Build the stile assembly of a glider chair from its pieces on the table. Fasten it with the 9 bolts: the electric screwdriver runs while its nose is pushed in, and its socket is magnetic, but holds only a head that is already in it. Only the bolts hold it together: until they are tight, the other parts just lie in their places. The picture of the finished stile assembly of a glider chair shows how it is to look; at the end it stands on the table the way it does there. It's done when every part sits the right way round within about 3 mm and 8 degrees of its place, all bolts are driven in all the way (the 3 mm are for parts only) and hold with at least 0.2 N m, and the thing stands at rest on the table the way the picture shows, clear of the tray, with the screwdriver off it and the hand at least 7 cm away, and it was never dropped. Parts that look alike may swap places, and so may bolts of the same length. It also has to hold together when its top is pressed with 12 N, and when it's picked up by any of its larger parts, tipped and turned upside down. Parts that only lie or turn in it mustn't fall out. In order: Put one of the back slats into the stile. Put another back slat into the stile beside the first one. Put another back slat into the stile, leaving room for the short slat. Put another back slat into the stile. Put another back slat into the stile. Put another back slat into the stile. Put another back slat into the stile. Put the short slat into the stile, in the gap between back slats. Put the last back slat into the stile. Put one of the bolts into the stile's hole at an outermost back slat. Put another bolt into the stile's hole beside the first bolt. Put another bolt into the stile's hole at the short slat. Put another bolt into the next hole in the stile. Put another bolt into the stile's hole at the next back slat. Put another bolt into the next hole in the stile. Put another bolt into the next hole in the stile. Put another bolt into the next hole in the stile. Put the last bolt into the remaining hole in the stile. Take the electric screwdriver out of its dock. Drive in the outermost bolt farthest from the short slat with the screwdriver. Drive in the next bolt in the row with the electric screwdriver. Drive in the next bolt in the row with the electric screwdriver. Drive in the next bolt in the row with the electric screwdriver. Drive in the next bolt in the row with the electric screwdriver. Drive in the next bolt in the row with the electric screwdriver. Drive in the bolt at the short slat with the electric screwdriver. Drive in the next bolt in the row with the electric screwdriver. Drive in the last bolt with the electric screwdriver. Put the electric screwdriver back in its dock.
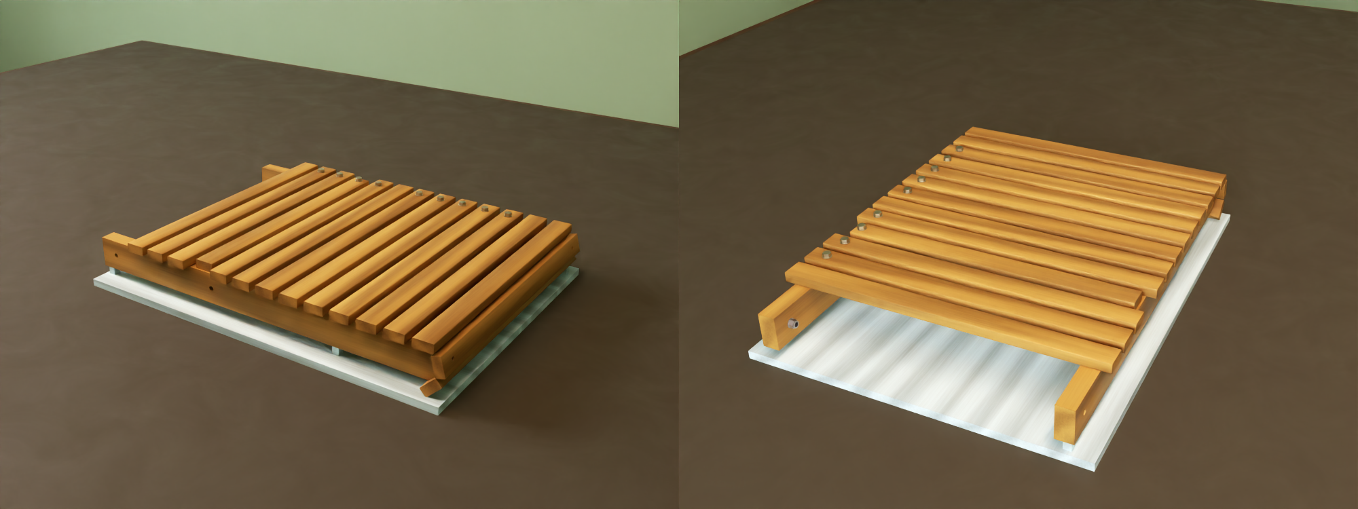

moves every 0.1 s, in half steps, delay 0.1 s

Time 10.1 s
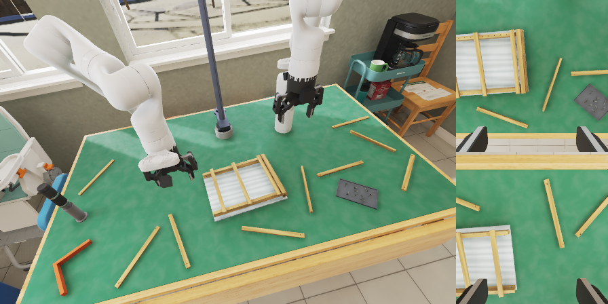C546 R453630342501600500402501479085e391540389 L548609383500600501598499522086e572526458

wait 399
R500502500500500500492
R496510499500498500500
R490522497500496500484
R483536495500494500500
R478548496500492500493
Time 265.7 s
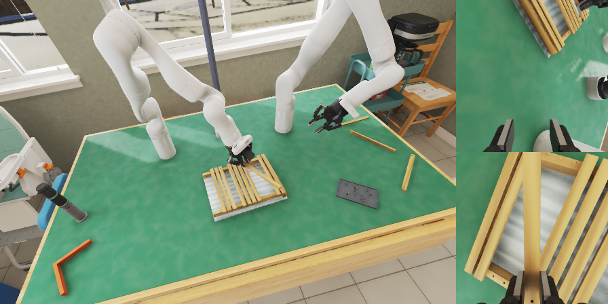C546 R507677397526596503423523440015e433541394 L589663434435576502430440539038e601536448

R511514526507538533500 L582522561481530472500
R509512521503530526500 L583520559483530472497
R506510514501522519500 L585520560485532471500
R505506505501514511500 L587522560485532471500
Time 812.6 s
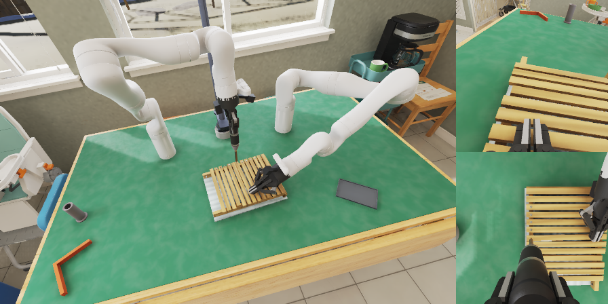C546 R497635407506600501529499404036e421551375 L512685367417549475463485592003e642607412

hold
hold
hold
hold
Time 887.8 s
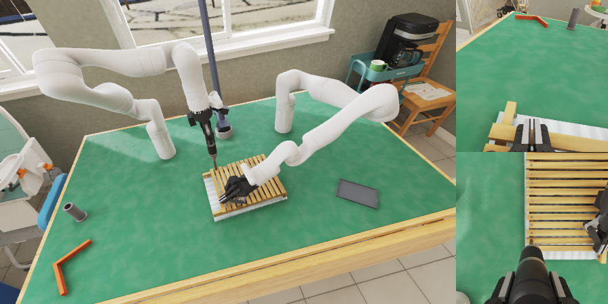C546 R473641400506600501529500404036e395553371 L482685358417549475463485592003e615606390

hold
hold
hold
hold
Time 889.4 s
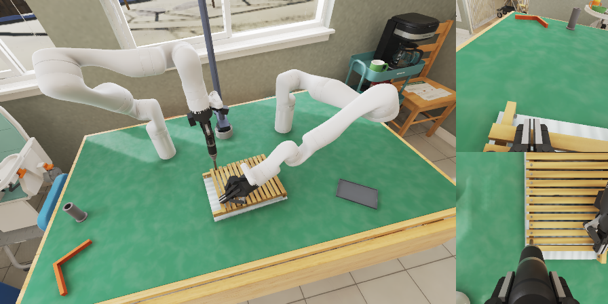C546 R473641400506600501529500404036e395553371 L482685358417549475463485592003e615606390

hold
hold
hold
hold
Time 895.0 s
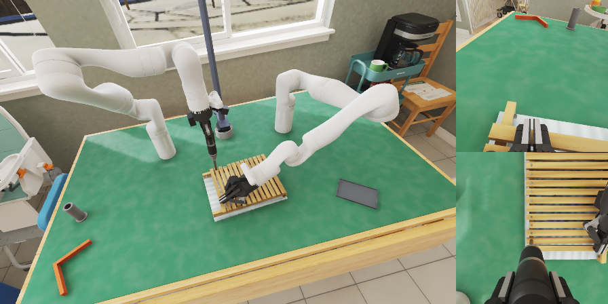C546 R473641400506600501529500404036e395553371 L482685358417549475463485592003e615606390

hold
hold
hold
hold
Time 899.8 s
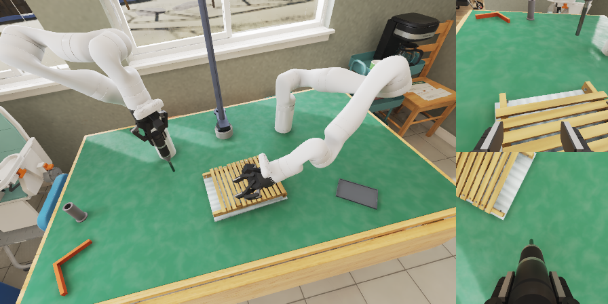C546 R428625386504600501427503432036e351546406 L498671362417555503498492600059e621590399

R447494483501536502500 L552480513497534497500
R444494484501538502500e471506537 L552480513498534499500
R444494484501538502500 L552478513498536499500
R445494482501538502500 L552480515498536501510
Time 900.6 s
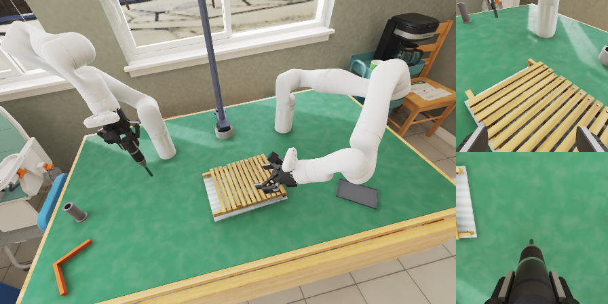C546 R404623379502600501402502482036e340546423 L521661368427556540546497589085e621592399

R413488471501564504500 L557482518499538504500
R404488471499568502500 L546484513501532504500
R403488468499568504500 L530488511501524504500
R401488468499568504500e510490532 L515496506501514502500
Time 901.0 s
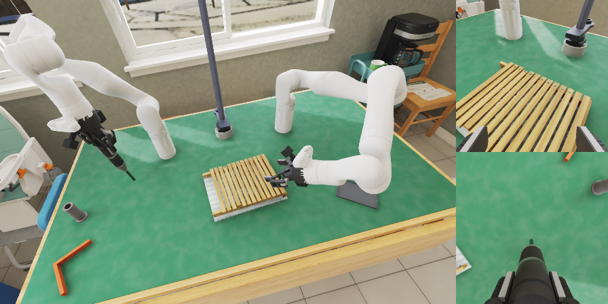C546 R386621373500600501404500528036e340545434 L532657371437554555566500575085e618595395

R401488468498568506500
R401488470498570506500
R403488468498568506500e513490504 L500500500
R402486470496568505500
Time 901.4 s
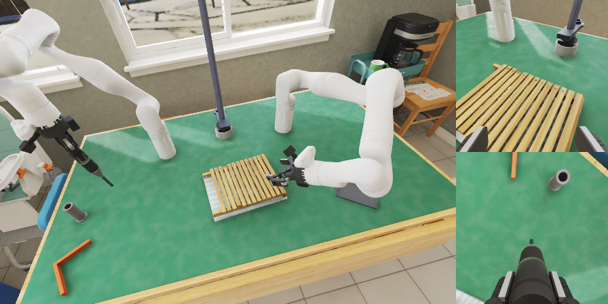C546 R365619367498600502430497571036e343542440 L533657371439554558569500573085e616596394

R402486470497568503500
R404486471496568505500
R407488469496568505500e499502475
R409490470496564505500
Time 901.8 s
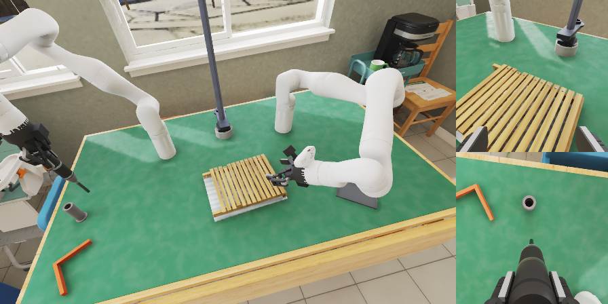C546 R344617361496600502473497596036e344542438 L533657371439554558569500573085e616596394

R414496473496558505500
R429506478496548505500
R447514481497538503500
R464526488499526502500
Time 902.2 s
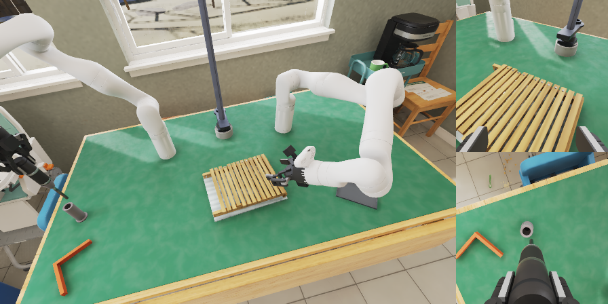C546 R327617356494600502513499599036e342544432 L533657371439554558569500573085e616596394

R479534494499516502500
R492544498e484512504
R498550499
R501556498
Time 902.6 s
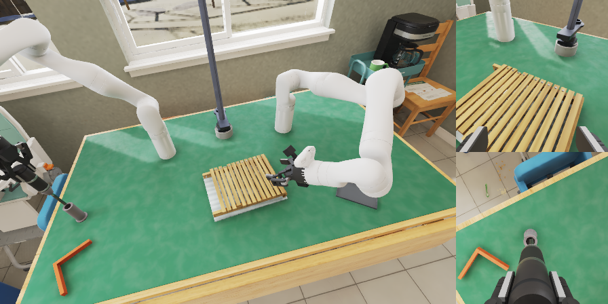C546 R323626354494600502523499597036e340546430 L533657371439554558569500573085e616596394

R502554499
R502554499
R500552500
R500546500
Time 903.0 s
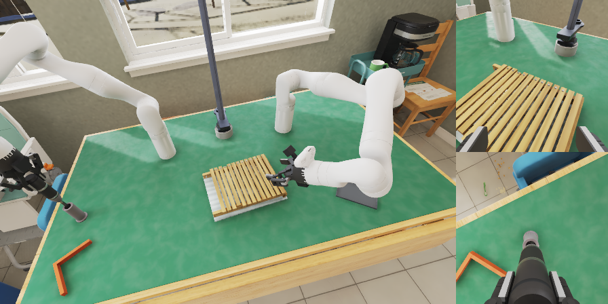C546 R323638354493600502523499597036e336548430 L533657371439554558569500573085e616596394

R502538499
R502532499e484514498
R502528501
R499520502
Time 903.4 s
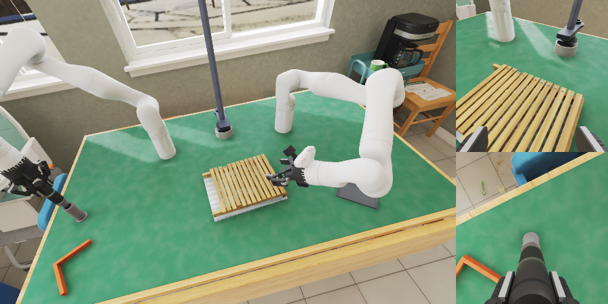C546 R324647354494600502523499597036e333551429 L533657371439554558569500573085e616596394

R500514500
R500516500
R499518502
R499520502
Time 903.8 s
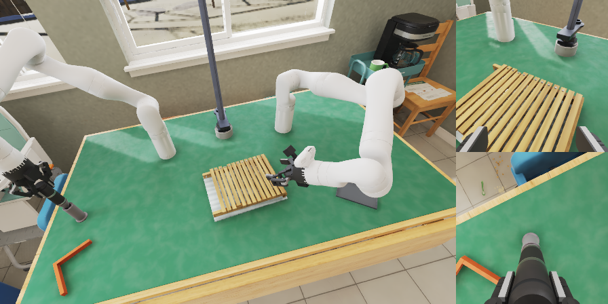C546 R324647354493600503523499597036e333552428 L533657371439554558569500573085e616596394

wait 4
R498522501499500498526
hold
hold
hold
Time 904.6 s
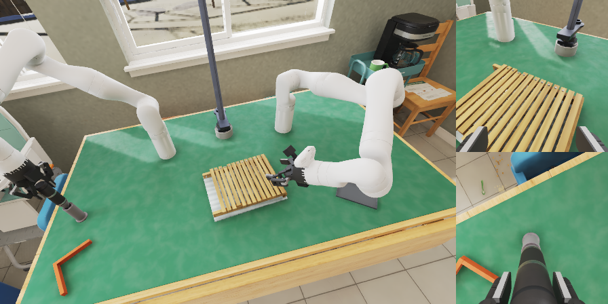C546 R324650354494600503523499597055e331553428 L533657371439554558569500573085e616596394

hold
hold
R500496500500500500507
R500490500
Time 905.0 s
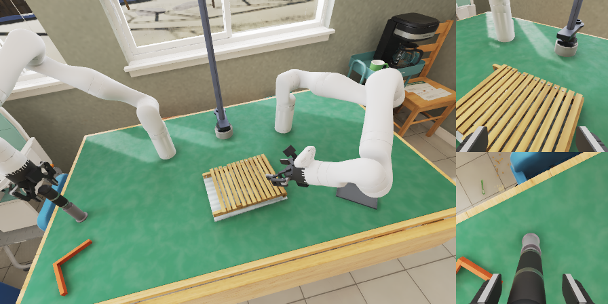C546 R323650354494600502523499597062e332553429 L533657371439554558569500573085e616596394

R500480500500500500513
R500472500
R500462500500500500506
R500452500
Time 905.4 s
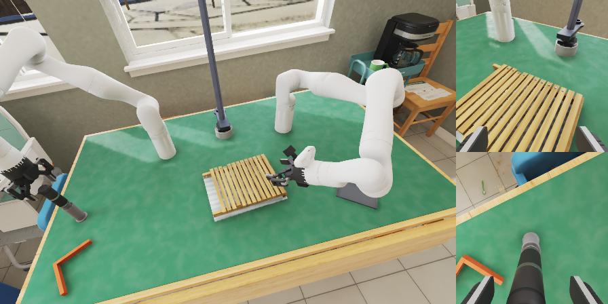C546 R323645354494600502523500597080e333551429 L533657371439554558569500573085e616596394

R499444502
R499442502500500500503
R500448500e510490501
R500456500
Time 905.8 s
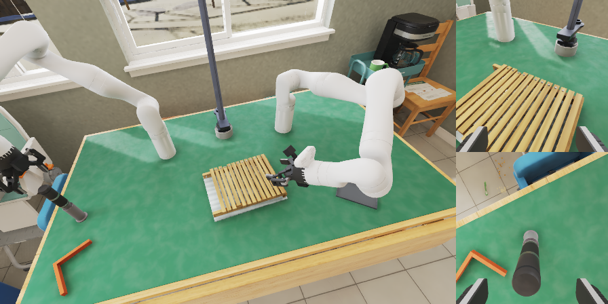C546 R323634354494600501523500597085e337548430 L533657371439554558569500573085e616596394

R500468500
R500478500
R502490501
R502496501
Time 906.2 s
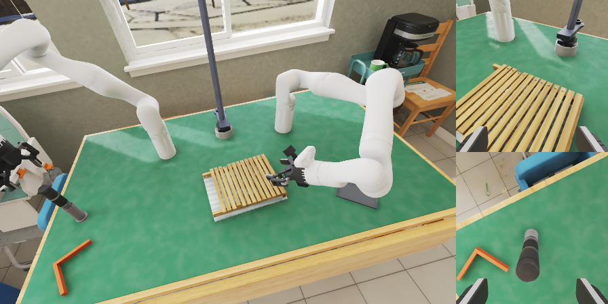C546 R323627354494600501523500597085e338547431 L533657371439554558569500573085e616596394

hold
hold
hold
hold
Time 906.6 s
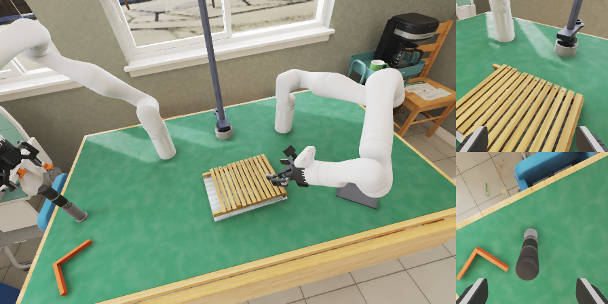C546 R324627354494600502523500597085e339546430 L533657371439554558569500573085e616596394

hold
hold
hold
hold
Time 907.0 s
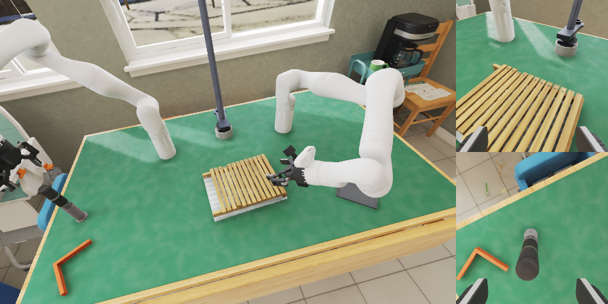C546 R324627354494600502523500597085e339546430 L533657371439554558569500573085e616596394

hold
hold
hold
hold
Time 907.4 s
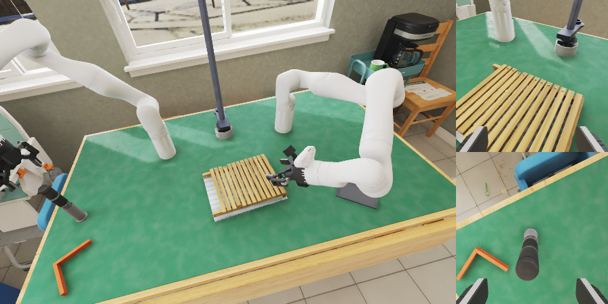C546 R324627354494600502523500597085e339546430 L533657371439554558569500573085e616596394

done
